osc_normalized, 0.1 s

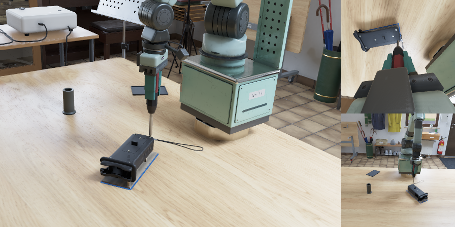R 324 16 964, -1 0 -100, -85 -53 1, 30. Camera 1019 914 1405, -59 -70 -40, -78 63 6

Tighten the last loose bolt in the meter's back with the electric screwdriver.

[0.000, 0.000, -0.006, 0.000, 0.000, 0.000, 1.00]
